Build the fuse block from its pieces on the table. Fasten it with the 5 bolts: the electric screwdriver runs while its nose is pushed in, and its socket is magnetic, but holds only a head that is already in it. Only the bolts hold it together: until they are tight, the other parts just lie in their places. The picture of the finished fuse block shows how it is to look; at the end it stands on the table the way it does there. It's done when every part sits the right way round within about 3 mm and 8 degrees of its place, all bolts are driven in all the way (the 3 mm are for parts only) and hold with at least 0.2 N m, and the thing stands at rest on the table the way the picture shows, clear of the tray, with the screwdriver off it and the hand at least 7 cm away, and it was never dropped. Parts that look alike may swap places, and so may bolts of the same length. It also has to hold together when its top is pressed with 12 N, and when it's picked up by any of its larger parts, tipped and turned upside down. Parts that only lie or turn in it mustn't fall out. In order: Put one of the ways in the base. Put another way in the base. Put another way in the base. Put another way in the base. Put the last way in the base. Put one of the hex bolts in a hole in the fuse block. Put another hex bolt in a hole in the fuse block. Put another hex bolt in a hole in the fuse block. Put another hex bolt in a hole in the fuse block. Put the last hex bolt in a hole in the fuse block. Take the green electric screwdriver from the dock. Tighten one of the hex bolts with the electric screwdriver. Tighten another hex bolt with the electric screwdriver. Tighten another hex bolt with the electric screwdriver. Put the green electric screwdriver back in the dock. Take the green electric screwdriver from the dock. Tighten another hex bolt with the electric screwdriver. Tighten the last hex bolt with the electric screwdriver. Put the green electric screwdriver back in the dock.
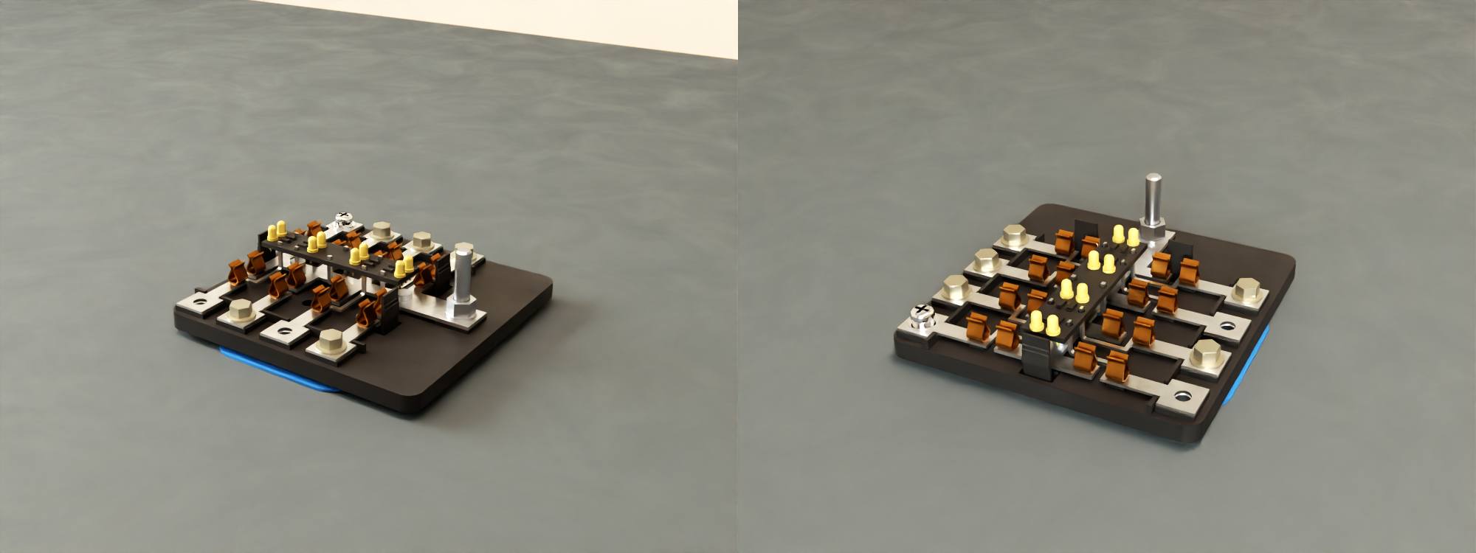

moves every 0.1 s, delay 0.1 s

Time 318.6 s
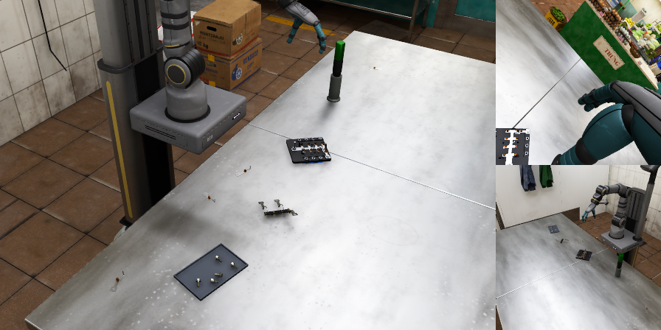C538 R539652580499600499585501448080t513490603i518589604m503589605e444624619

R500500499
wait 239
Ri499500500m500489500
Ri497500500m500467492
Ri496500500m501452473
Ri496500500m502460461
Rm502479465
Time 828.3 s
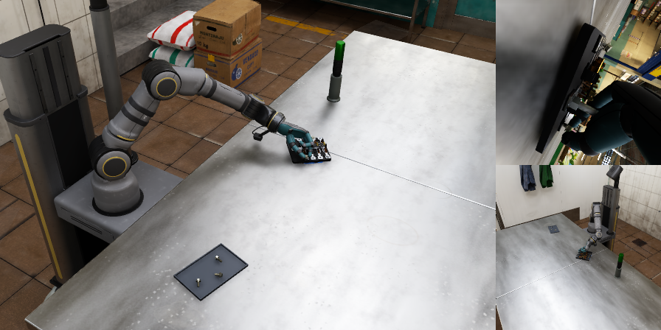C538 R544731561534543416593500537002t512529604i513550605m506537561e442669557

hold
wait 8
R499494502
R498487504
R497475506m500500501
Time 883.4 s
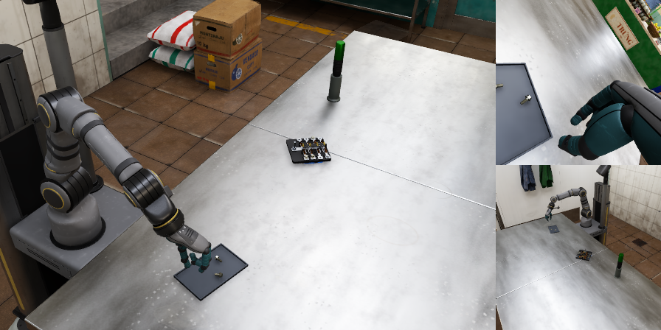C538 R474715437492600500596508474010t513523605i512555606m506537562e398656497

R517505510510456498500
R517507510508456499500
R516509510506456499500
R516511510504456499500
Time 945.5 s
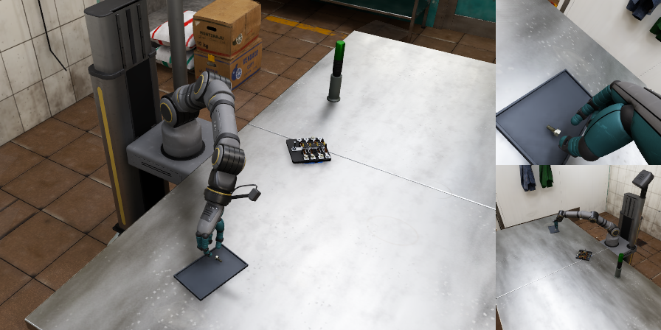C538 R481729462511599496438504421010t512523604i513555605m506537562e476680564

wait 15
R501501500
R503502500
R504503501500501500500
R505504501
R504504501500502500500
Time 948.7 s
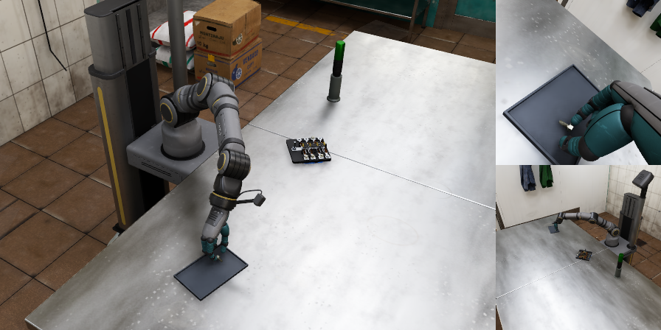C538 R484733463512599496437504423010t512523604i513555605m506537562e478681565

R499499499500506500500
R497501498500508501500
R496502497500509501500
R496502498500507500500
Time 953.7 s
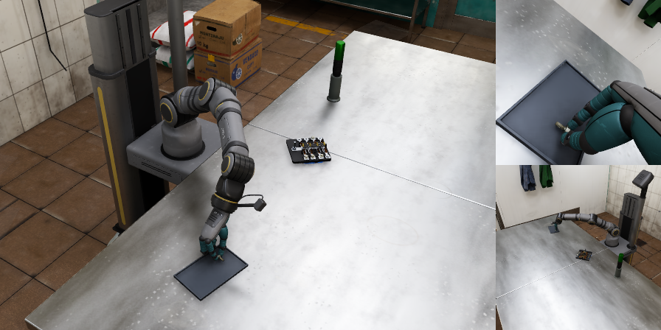C538 R483734462510599495428504431001t513528605i514546606m506537562e479684563

hold
hold
Rm500500499
hold
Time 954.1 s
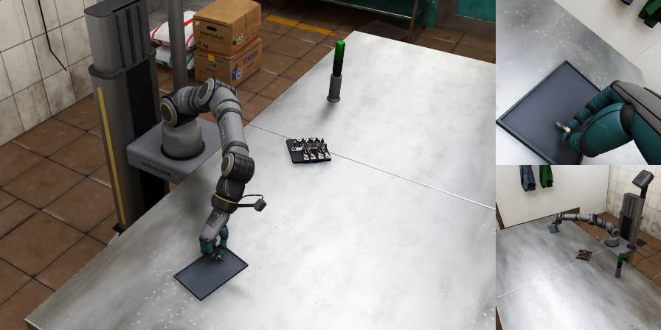C538 R483734462510599495428504431001t513528604i514546605m506537561e479684563

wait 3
Rt500501500i500499500
Rt500501500i500499500
Rt500499500i500501500
Rt500498500i500502500
Rt500497500i500503500
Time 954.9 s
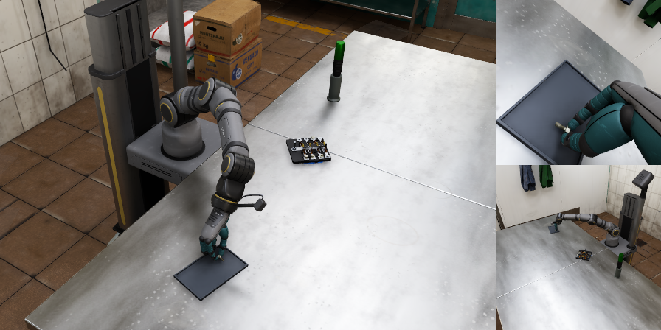C538 R483734462511599495428504431002t512527604i514547605m506537561e479684563

Rt500497500i499504500
Rt500496500i499508500m500500501
Rt500498500i499509500
Ri499509500
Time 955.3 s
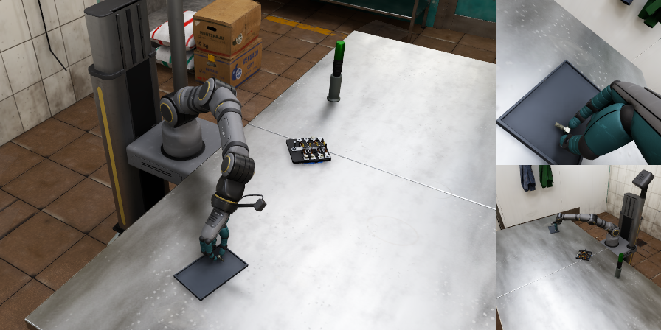C538 R483734462510599495428504431008t512524604i513551605m506537561e479684563

Rm500500501
hold
hold
hold
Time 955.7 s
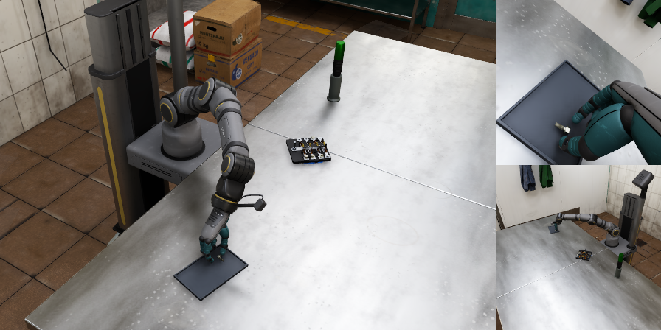C538 R483734462510599495428504431011t512523604i513556605m506537562e479684563

Ri500501500
Ri500499500
hold
Ri500498500
hold
Ri500498500
Ri500498500
hold
Ri500498500
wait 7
R501499500500497500500
R503498501500495500500
R503499501500495500500
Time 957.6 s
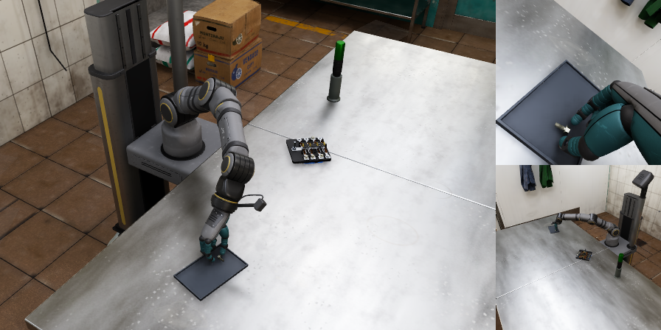C538 R483734462511599495430504429010t512523604i513554605m506537562e479684563

R502500500
R501502500i500501500
R500502500
R500502500
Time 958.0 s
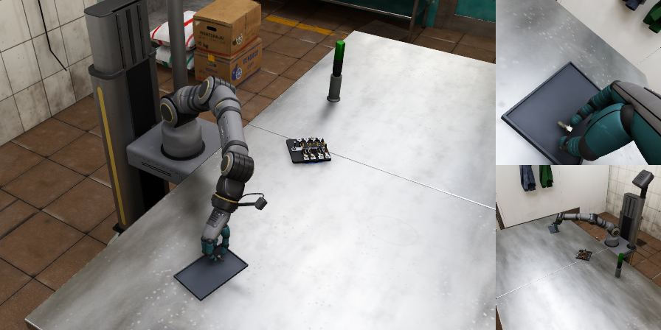C538 R483734463511599495432504427010t512523604i513555605m506537562e479683564

R500500500
hold
hold
hold
hold
hold
Ri500501501
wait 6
Ri499502500
hold
hold
hold
Ri500500499
Rt501505500i501495500
Rt500505500
hold
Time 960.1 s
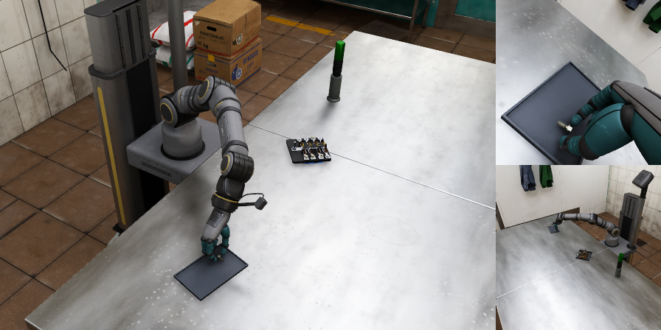C538 R483734463511599495432504427007t513525604i513553605m506537562e479683564

Rt500504500i500494500
Rt500504500i500494500
Rt500504500i500494500
Rt500501500i501494499
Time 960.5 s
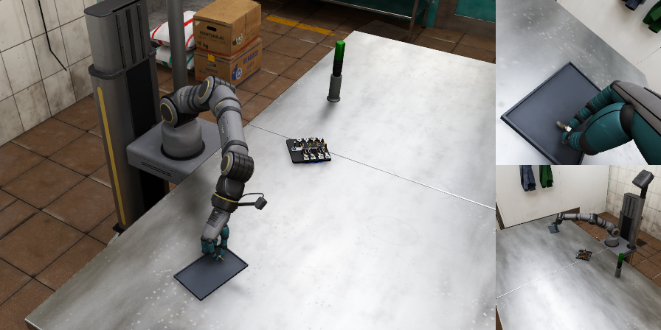C538 R483734463511599495432504427001t513529605i513548606m506537562e479683564

Rt500502499i500496498
Rm500499499
R500500500i500499499
Rm500500498
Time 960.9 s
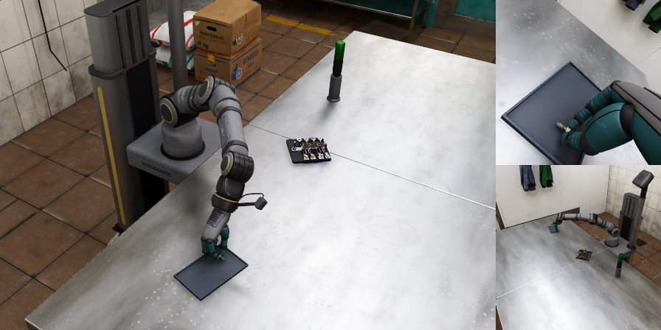C538 R483734463511599495432504427000t512529605i514546605m506537562e479683564

hold
hold
hold
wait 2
Rt501502500
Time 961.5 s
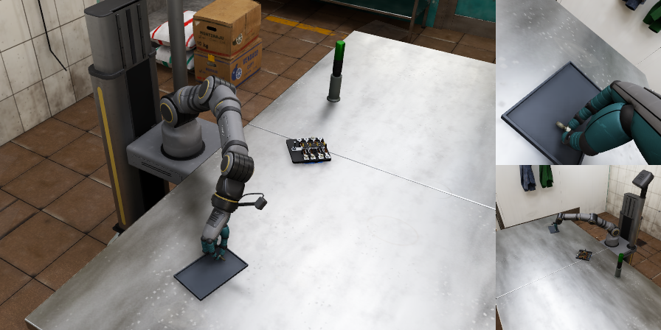C538 R483734463511599495432504427000t512529604i513547605m506537560e479683564

hold
hold
hold
hold
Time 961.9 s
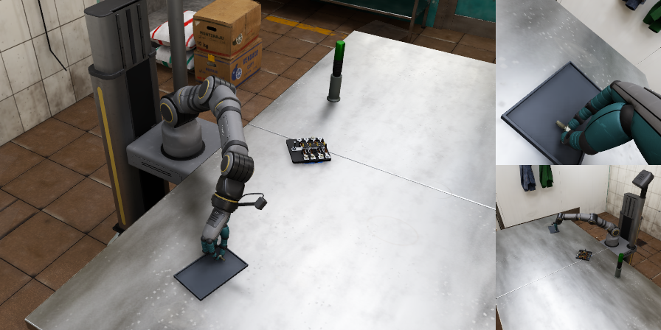C538 R483734463511599495432504427000t513529605i513547605m506537560e479683564

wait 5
R500498500
R500496500t500502499
R500492500
R500487500
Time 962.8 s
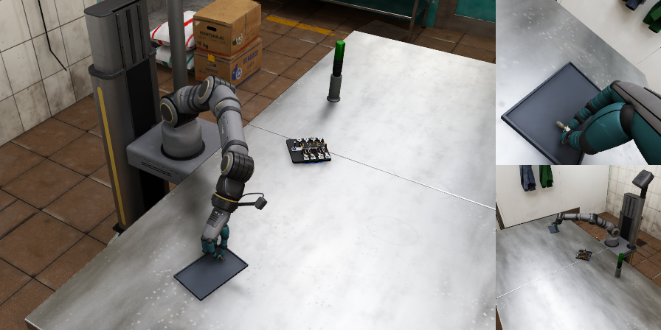C538 R483733463511599495432504427000t513529605i513547606m506537560e478683564

R500481500
R500477500
R500475500
R500475500
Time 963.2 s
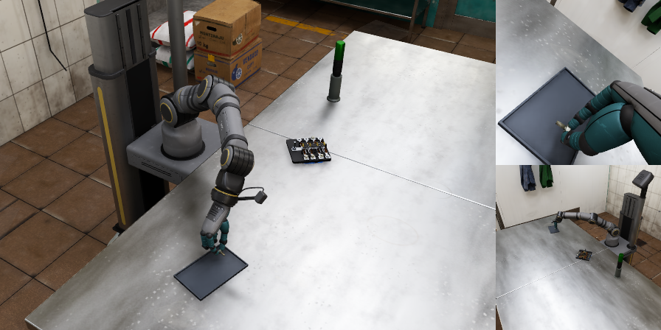C538 R483729463511599495431504427000t513529604i513547606m506537560e477682564

R500478500
R500484500
R500490500
hold
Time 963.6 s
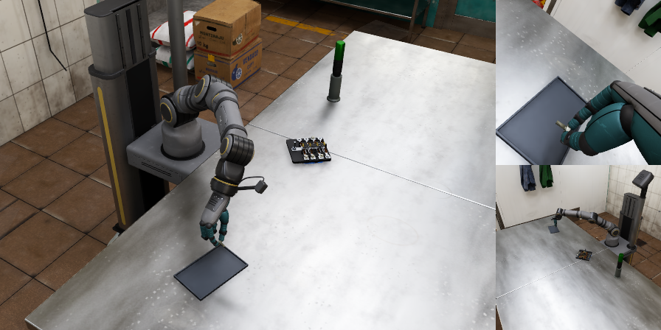C538 R483721463511599495431504427000t513529604i513547606m506537560e476682563

hold
R500500500
hold
hold
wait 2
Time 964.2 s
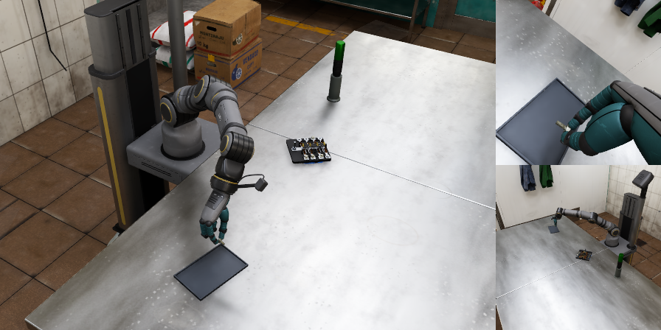C538 R483720463511599495432504427000t513529604i513547606m506537560e476682563

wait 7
B500502500
B500508500
B500518500
B500530500
B500541500
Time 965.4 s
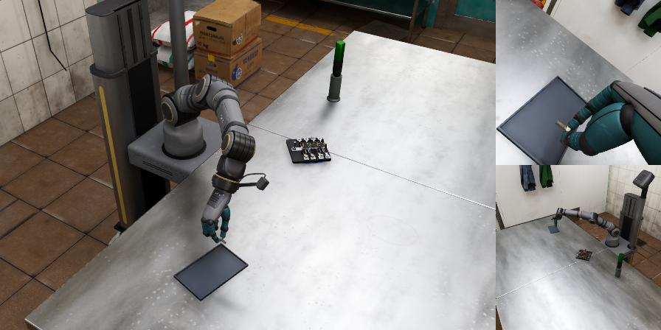C538 R485720465511599495432504427000t513529604i513547606m506537560e477682565

B500551500
B500559500
B500565500
B500570499
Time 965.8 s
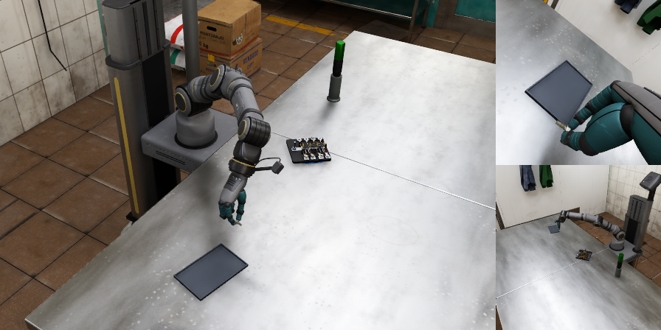C538 R496720484511599495432504427000t513529604i513547606m506537560e491682587

B501573499
B501574500
B500572500
B500569500
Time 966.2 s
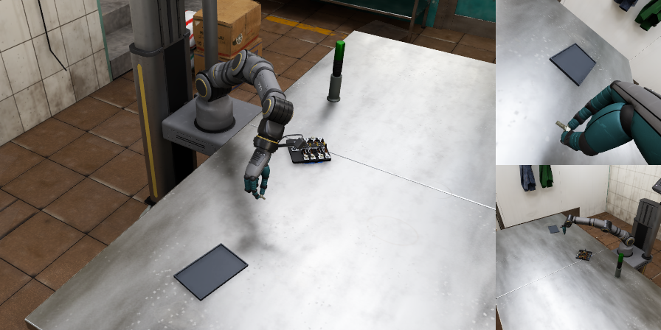C538 R512720509511599495431504427000t513529604i513547606m506537560e506682612

B500564500
B500557500
B500548499
B500538500
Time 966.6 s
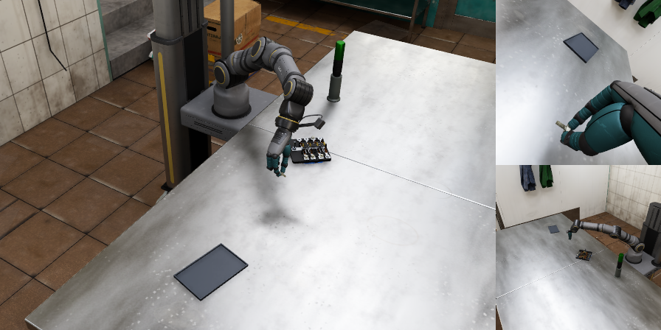C538 R523720528511599495431504427000t513529604i513547606m506537560e515682628

B500528500
B500516500
hold
hold
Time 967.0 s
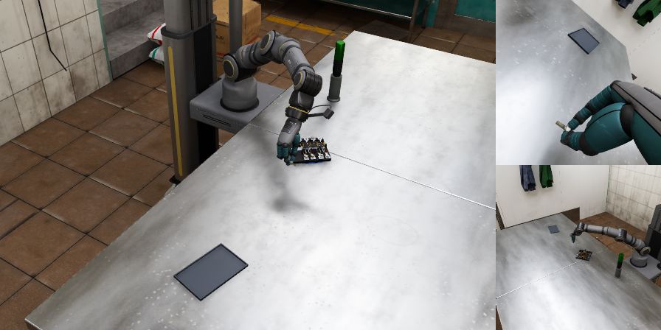C538 R529720539511599495431504427000t513529604i513547606m506537560e522682638

hold
hold
hold
hold
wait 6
